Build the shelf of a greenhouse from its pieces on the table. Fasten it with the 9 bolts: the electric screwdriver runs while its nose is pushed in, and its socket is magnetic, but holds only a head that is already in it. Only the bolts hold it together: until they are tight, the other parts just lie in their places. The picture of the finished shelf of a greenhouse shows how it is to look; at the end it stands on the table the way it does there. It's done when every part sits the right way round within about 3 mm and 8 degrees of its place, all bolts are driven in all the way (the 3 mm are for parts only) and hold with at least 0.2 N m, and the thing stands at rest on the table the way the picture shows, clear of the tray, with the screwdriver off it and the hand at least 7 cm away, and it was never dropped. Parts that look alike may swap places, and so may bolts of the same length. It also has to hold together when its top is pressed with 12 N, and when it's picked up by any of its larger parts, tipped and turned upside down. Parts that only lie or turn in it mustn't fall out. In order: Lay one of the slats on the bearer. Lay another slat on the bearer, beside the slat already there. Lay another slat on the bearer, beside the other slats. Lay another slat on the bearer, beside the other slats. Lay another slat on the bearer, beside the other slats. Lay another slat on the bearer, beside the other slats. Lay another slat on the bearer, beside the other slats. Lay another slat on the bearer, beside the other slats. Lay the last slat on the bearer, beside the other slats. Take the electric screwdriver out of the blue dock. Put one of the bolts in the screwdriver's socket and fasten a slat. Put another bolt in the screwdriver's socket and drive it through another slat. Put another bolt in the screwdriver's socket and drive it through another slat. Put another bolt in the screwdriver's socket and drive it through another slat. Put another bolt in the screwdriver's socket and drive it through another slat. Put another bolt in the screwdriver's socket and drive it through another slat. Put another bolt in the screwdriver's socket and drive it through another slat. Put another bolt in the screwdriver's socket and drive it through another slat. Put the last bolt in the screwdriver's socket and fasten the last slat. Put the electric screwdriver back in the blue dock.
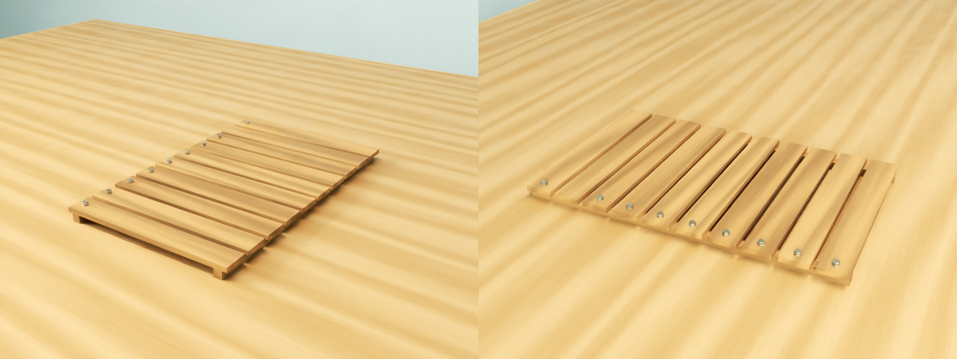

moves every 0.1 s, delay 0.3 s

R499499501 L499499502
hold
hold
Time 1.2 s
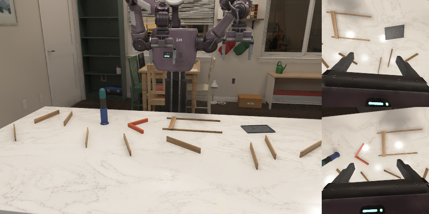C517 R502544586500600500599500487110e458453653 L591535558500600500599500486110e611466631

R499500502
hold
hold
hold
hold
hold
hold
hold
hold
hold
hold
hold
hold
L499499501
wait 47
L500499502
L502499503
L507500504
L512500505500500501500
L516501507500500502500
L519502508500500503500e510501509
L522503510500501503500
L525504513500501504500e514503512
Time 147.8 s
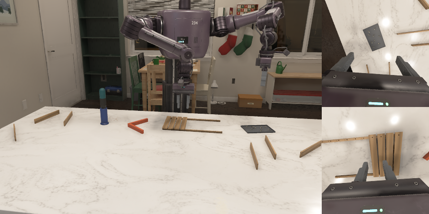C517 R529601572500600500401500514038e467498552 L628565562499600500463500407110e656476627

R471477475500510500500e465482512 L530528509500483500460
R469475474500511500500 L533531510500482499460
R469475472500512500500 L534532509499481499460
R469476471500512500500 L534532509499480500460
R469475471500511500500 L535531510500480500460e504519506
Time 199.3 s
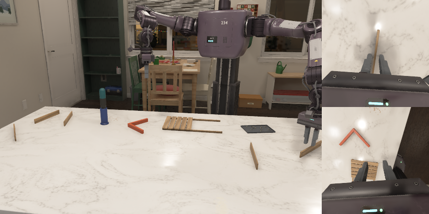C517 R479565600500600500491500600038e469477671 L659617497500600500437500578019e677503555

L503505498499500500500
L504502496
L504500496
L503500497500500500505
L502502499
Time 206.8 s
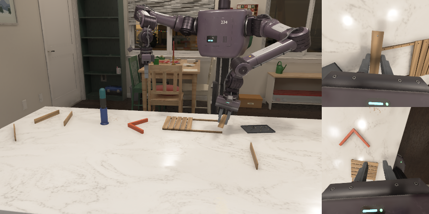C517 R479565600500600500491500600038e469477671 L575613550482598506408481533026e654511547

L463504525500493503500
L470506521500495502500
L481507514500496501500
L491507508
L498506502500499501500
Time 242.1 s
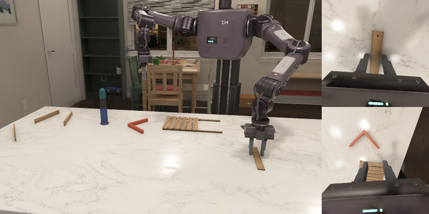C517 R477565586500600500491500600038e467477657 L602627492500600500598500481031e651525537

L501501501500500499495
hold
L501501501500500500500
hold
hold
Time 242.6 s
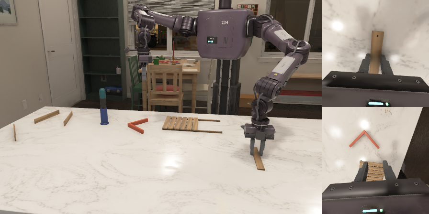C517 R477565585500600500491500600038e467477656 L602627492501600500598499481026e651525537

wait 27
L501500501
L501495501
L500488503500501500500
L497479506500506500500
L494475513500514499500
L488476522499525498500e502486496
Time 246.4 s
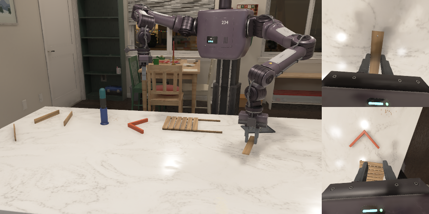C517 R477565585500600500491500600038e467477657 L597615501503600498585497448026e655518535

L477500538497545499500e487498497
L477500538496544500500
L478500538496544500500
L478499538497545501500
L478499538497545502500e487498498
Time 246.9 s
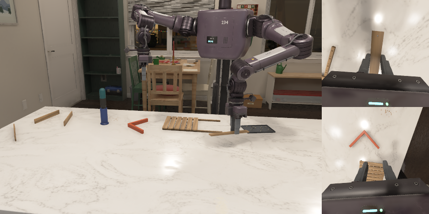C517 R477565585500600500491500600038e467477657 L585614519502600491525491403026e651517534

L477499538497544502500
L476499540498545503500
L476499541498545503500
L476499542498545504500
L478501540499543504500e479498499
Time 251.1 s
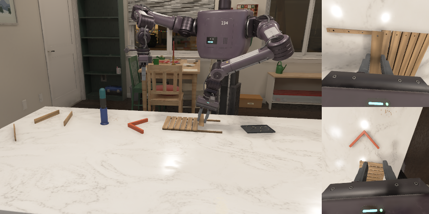C517 R477565586500600500491500600038e467478657 L554619568476597503404475514026e631519533

L501505500
L501503500
L501502500
hold
L501501501
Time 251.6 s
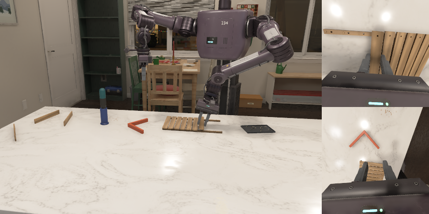C517 R477565585500600500491500600038e467478657 L554623567476597504404475514026e631521534

L501501501
L501501501
L501501500
hold
L501500501
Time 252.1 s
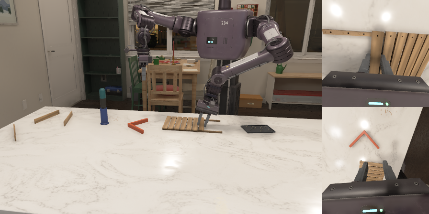C517 R477565585500600500491500600038e467478657 L554624567476597504404475514026e631522534

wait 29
L501500501500500500514
L501500501500500500504
hold
hold
L501499499500500500495
hold
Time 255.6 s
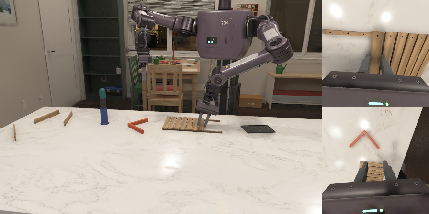C517 R477565585500600500491500600038e467478657 L554624567476597504404476514027e630522534

hold
L501496500
L501491500
L501481501500500499500
L501471501500500497503
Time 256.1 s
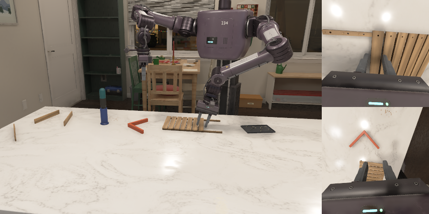C517 R477565586500600500491500600038e467478657 L554624567476597504404476514035e630522534

L499464502498500492500e478479498
L497460504497500486500
L496465504497500485500
L498474503497500487500e464479506
L500485501498500492500
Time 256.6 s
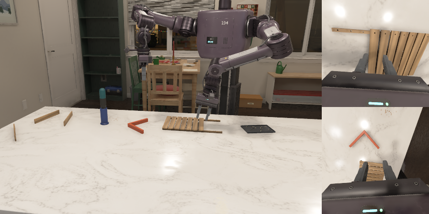C517 R477565585500600500491500600038e467477657 L554612568481598503403481515038e627516533

L501494500
hold
hold
hold
hold
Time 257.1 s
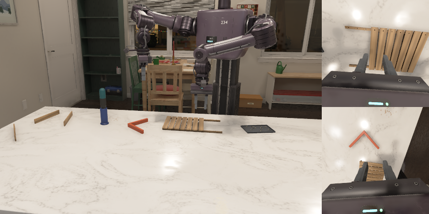C517 R476565586500600500491500600038e467477656 L552601569500600500401500515038e613507534

hold
hold
hold
hold
hold
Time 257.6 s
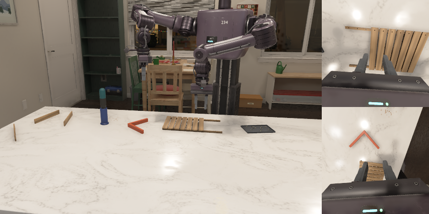C517 R477565586500600500491500600038e467477656 L552601569500600500401500515038e612507535

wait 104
R501499501500500500495 L502499500
R497499501 L506496495500499500500e503489497
R493500501 L511492489500497500500e509481494
R487500502 L519486480500494500500
R482500503500499500500 L526482472500492500500e534482490
R479500504500499500495e499499500 L530480467500490500500e538473491
R477500504 L531479465500490500500
R476501505500499501495 L531478466501490500500
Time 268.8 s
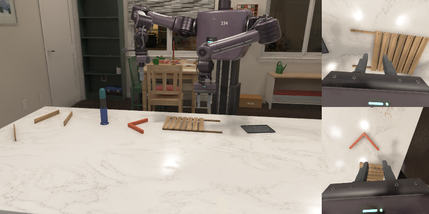C517 R473566586500600500491500600033e467478657 L557597564500600500401500510038e617502532

R475499503 L530477465500490500500e542485500
R476500503500500500496e500500496 L531479465500490500500e537480503
R476499504500500500500 L530478466500490500500e534478505
R476499504 L529478465500490500500
R476502505500499501500 L529479464500490499500e528486508
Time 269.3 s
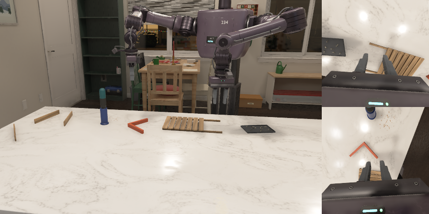C517 R461566587500600500489500599023e467479659 L572587547499600500400499493038e641490530

R476501504 L528478464500490499500e524484510
R476501504500499500500 L527478465500490500500
R477500504 L528479467500490500500
R479500503 L527481470500491500500
R484500503e501497489 L521486478499494500500e509495504
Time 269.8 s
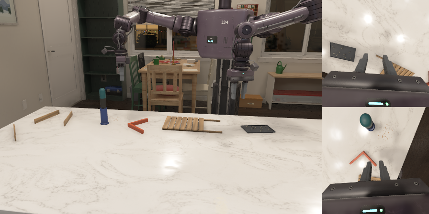C517 R445567589500600500488500599019e466479658 L590574526500600500404500472038e659481535

R490499503 L514490485499496499500
R495499502 L507495493
L502498499500499500500
hold
L501500501
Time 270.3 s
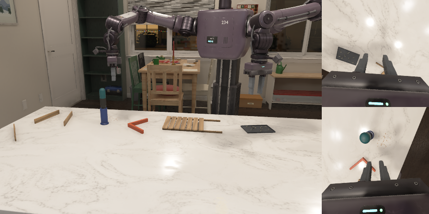C517 R435567590500600500488500599019e467479655 L601566512499600500408499460038e668479539

hold
hold
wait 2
B503496500
B507487500
B512477500
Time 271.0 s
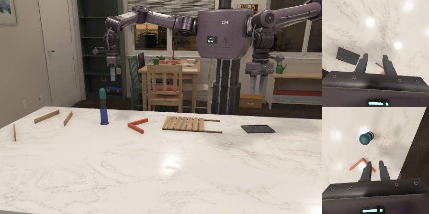C517 R434567590500600500488500599019e467479655 L602565511499600500409499458038e669479539

B517467500
B522459500
B525453500
B528448499
B530444499
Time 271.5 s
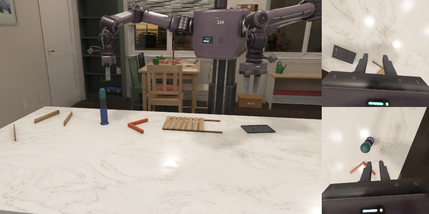C517 R425567590500600500488500599019e456479655 L593565511499600500409499458038e658479539

B530442500
B530443500
B529445500
B528448500
R502498500 B525453500
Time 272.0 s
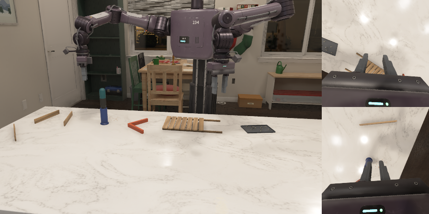C517 R391567592500600500488500599019e424479656 L559565513499600500409499458038e625479541

B521460500
B517468500
B512478500
B507487500
hold
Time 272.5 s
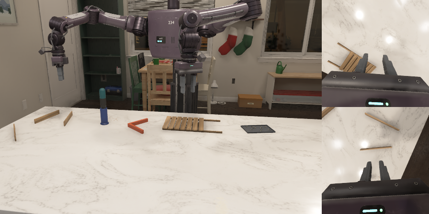C517 R360568593501600500488500599019e393479658 L527565514500600500409500458038e595479542

hold
hold
hold
hold
hold
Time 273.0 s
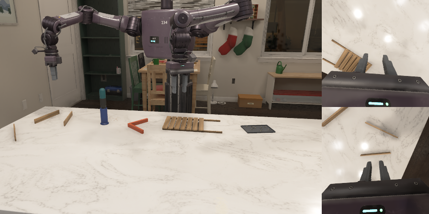C517 R353567593500600500488500599019e385479658 L521565514499600500409499458038e588479543

hold
hold
hold
hold
hold
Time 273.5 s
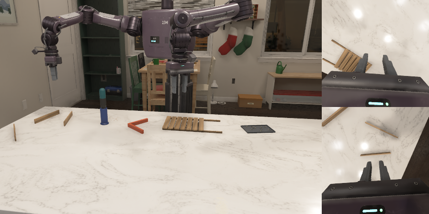C517 R353568593500600500488500599019e386479658 L520565514500600500409499459038e587479542

hold
hold
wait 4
R501504501
R501512501
R501523502
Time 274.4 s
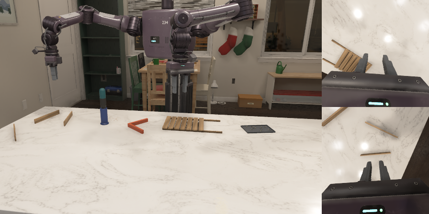C517 R353567593500600500488500599019e385479658 L521565514499600500409499459038e587479542

R502534501
R501541501
R500543501e498526489
R500544501
R501544501
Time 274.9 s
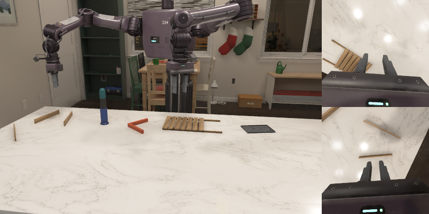C517 R353580593500600500488500599019e385483657 L521565514499600500409499458038e587479542

R501541500
R502540500
R502532499
R501522500500499501500
R500511501
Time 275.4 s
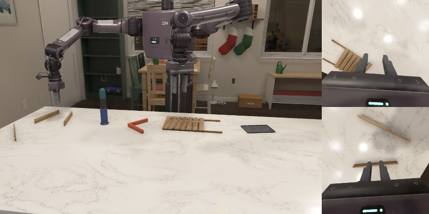C517 R353602593500600500488500599019e384496651 L521565514499600500409499458038e587479542

hold
hold
hold
hold
hold
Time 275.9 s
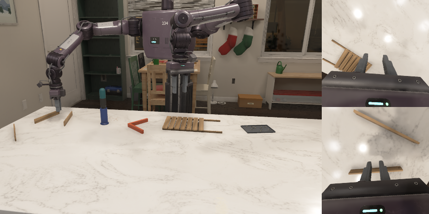C517 R353613593500600500487500599019e385501647 L521565514499600500409499458038e587479542

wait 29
R503500502500506500500
R505501503500515500500e500510505
R508502506500526500500 Le497500499
R511502508500536500500
R512502506499540500500
